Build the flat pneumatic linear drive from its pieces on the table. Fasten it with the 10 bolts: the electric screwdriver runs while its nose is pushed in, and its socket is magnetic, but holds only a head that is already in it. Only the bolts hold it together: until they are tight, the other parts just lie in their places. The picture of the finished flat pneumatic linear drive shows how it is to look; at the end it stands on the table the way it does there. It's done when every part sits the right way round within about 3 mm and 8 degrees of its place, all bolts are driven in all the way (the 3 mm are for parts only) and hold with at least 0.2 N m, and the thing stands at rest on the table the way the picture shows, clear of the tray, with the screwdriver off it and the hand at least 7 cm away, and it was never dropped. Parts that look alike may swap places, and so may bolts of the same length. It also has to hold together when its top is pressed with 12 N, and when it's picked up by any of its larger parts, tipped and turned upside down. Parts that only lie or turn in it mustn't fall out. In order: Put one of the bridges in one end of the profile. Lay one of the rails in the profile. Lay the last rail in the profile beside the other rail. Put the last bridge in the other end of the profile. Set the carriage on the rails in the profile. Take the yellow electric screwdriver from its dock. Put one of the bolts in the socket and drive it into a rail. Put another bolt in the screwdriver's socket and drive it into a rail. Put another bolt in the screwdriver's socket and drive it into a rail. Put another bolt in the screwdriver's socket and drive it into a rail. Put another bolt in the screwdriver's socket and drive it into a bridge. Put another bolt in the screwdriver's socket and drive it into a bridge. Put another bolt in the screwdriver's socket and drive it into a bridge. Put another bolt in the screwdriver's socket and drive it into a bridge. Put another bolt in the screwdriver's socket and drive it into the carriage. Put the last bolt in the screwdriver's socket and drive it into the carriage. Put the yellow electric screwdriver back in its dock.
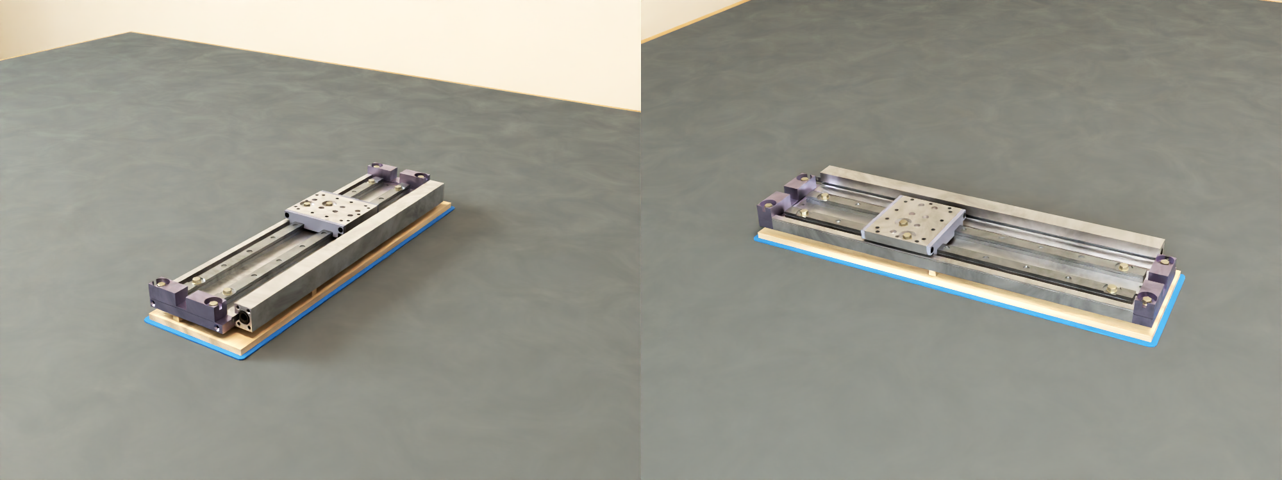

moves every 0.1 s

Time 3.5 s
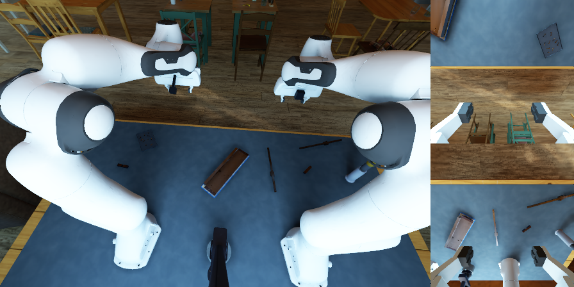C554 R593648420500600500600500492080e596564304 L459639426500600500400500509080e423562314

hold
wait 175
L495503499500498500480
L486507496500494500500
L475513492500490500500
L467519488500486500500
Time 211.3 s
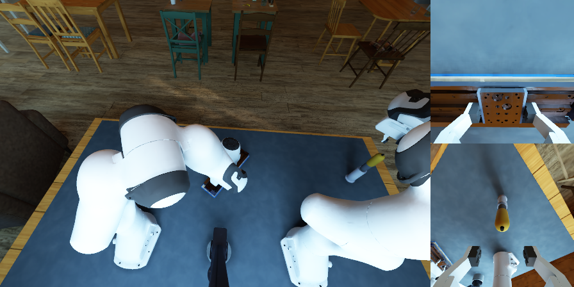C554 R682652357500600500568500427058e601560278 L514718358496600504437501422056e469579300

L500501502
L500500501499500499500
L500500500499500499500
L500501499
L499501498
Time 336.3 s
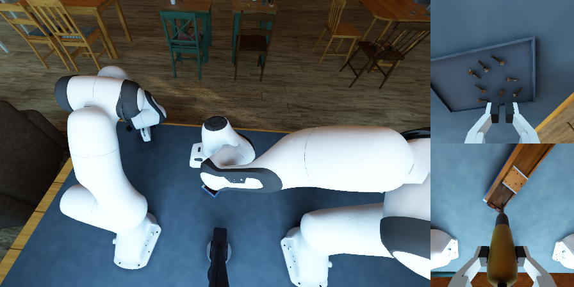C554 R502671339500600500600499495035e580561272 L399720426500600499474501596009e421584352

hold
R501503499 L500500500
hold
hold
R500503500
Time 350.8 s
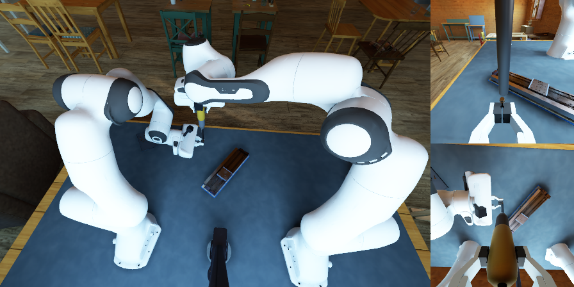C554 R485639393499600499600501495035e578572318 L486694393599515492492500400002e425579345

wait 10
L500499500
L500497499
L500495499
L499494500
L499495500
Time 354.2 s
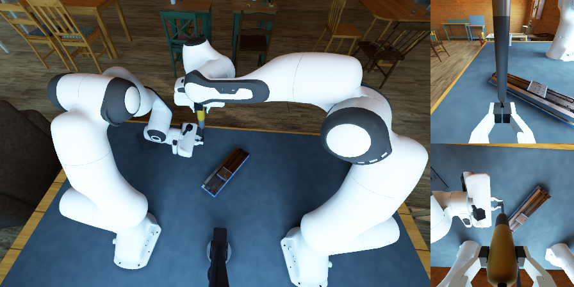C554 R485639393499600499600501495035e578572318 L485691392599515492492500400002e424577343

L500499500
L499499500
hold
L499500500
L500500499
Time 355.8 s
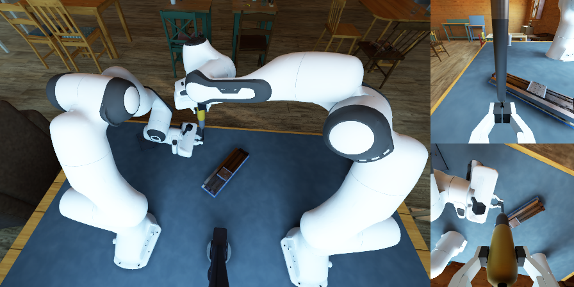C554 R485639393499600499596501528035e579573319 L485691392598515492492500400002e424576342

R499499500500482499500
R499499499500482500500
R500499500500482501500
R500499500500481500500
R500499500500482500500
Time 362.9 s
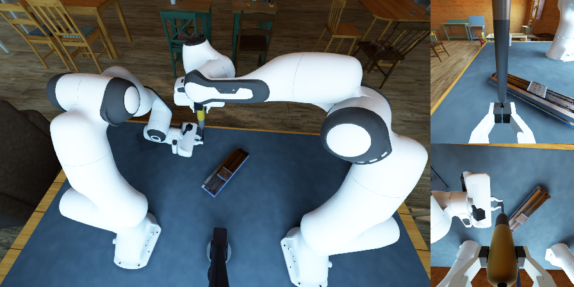C554 R485639393499600499600501496035e578572318 L485691392599515492492500400002e424577343

L499508500
L500509500
L500508500
L500505500
hold
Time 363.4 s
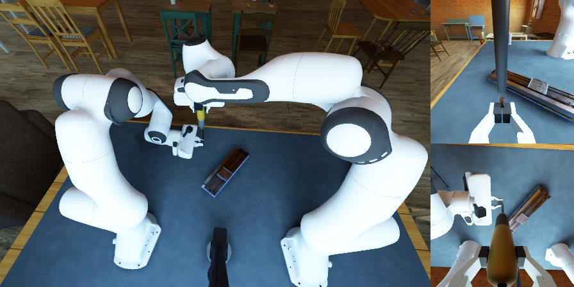C554 R485639393499600499600501496035e578572318 L485695392599515492492500400002e424579346

hold
hold
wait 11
L500498500
L499495499
L499493500
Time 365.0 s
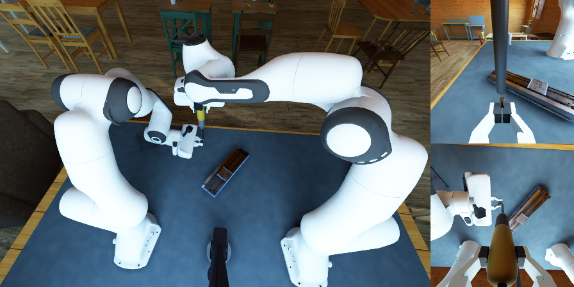C554 R485639393499600499600501496035e578572318 L485694392599515492492500400002e424578345

L500493500
L500494500
L501495500
hold
hold
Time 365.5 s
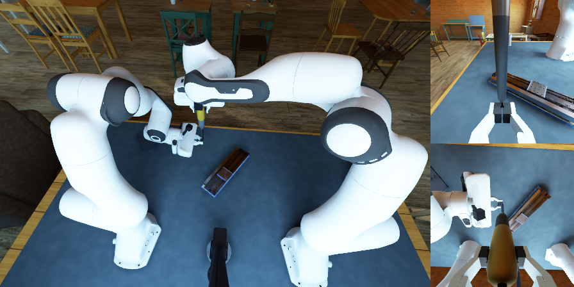C554 R485639393499600499600501496035e578572318 L485691392599515492492500400002e424577343

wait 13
L500499500
hold
L499499501
L500499501
L500499501
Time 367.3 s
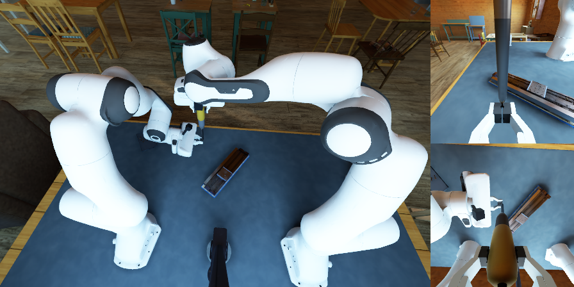C554 R485639393499600499600501496035e578572318 L485691393599515492492500400002e424577343

L500499500
L499499499
hold
L501499499
R500500500
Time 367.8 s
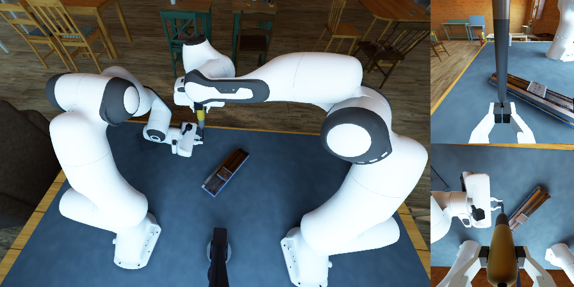C554 R485638393499600499600501496035e578572318 L485691392598515492492500400002e424576342

hold
hold
R500500500500498500500 L500499501
R500500500500493500500
R500500499500488500500
R500501499500486500500
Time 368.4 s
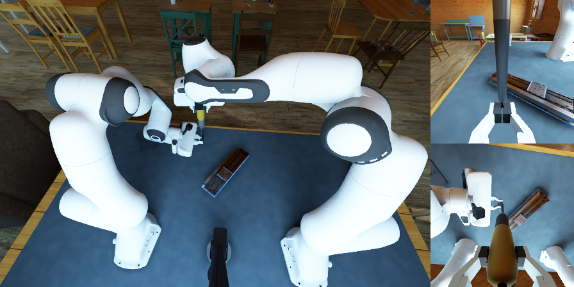C554 R485638393499600500600501506035e578572318 L485691392598515492492500400002e424576342

R501500500500486500500
R501500501499487500500
R500500500500487500500
R499500499500487499500e502502505
R499499500500486499500 L499499500
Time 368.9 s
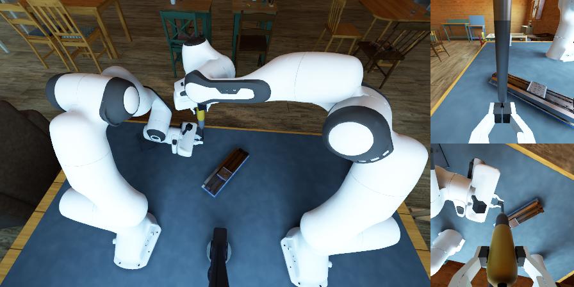C554 R485638393499600500596501529035e579573319 L485691392598515492492500400002e424576342

R501500501499486500500
R501500501500487500500
R500500500500487499500
R500499500500487499500
R500498500500487500500
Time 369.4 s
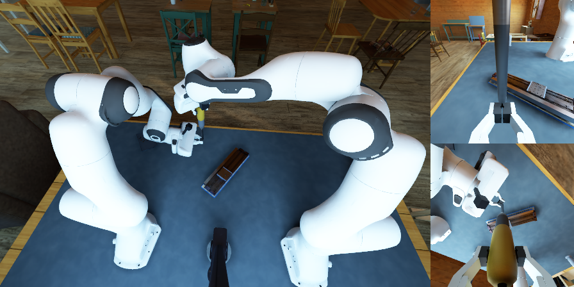C554 R484639393500600499584501555035e580573320 L485690392599515492492500400002e424576342

R500499500500486500500
R500499500500486499500
R500499500500487499500
R500499500500487499500
R500499499500487500500
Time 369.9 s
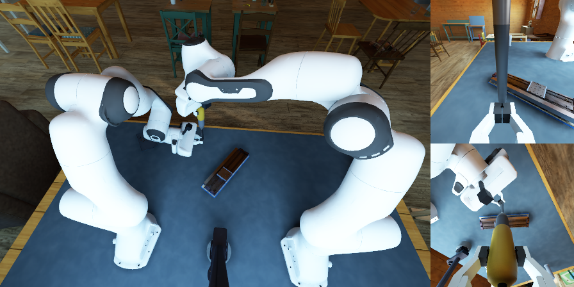C554 R484639393500600499569501573035e580574321 L485690392599515492492500400001e424576342

R501499499500487500500
R501499500500486499500
R500499500500486499500 L500500500
R500499500500490499500
R501498501500498499500
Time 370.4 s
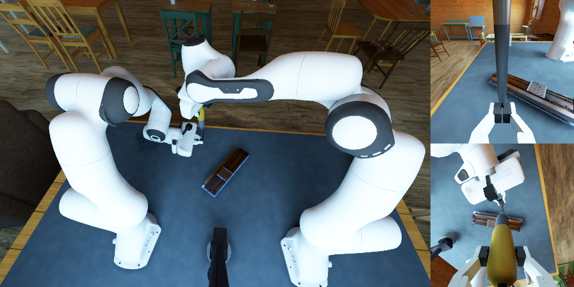C554 R484639393500600499547501588035e581574322 L485690392599515492492500400002e424576342

R501499501500504499500
hold
hold
hold
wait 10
L500500500500500500515
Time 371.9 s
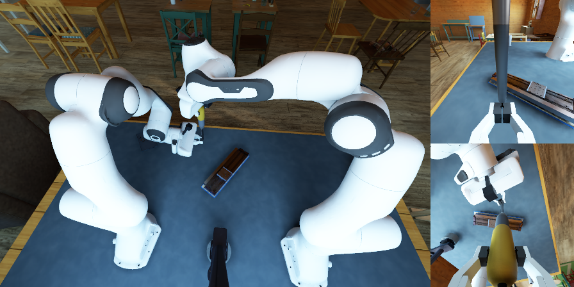C554 R484639393500600499550501587035e581574322 L485690392599515492492500400002e424576342

L500500500500500500507
hold
L500504500
L499509500
R500499499500500501500 L499512500
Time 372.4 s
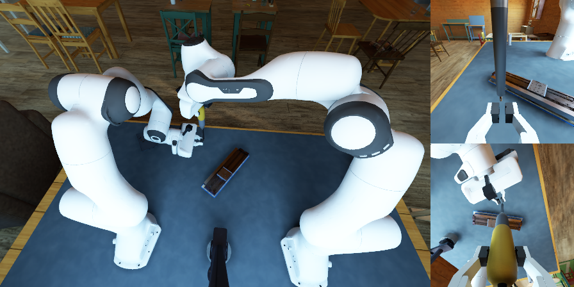C554 R485639393501600499550500587035e581574322 L485693392598515492492500400008e424577343

L499510501
R500498500 L500507500
hold
hold
R500500500
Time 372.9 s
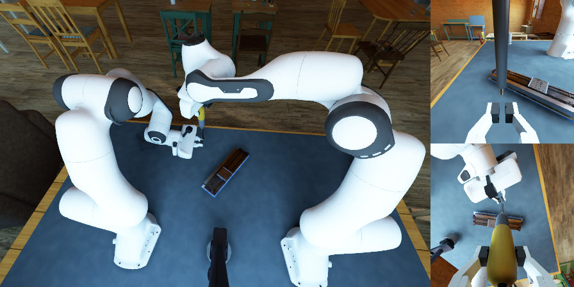C554 R485639393500600499550500587035e581574322 L485695392599515492492500400008e424579346

hold
hold
hold
hold
hold
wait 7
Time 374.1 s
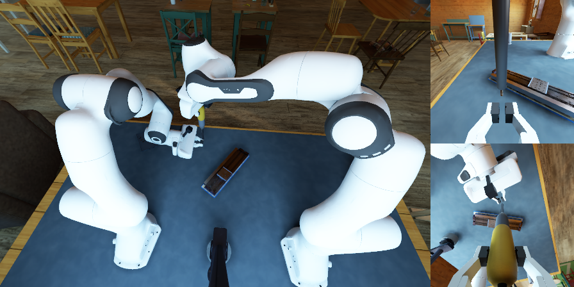C554 R485639393500600499550500587035e581574322 L485695392599515492492500400008e424579346

hold
R507499500
R518498500e511493492
R532503501
R542511501
R547517500
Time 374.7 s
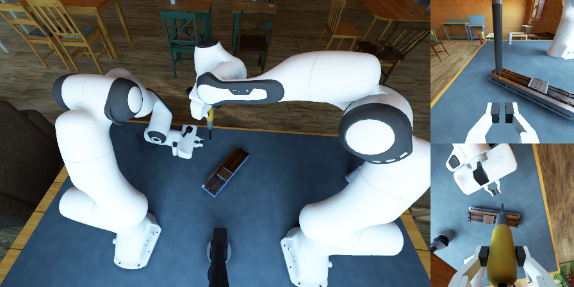C554 R497641393500600500549500587035e586569315 L485695392599515492492500400008e424579346

R551519499
R552521496
R552522496500500499500
R549523497
R544523499
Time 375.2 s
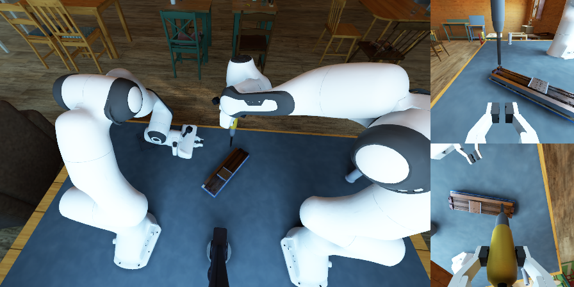C554 R524653392500600499549501587035e586562297 L485695392599515492492500400008e424579346

R533522499
R521520498
R511518499
R504516500
R500510500
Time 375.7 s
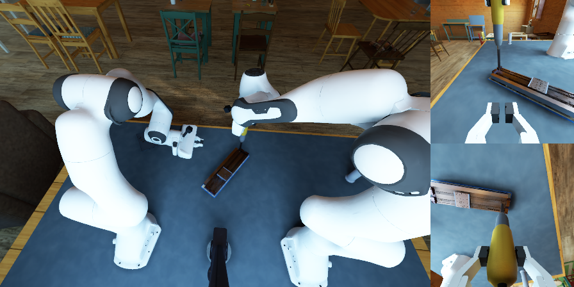C554 R535664392500600499550500587035e587562298 L485695392598515492492500400008e424579346

hold
R500499500
hold
hold
hold
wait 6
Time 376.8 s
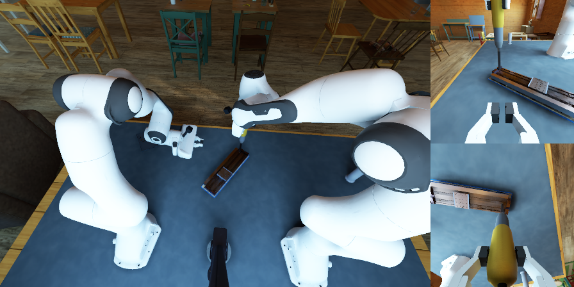C554 R534665392500600499549500587035e588562298 L485695392599515492492500400008e424579346

hold
hold
hold
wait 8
R500500500
R500501499
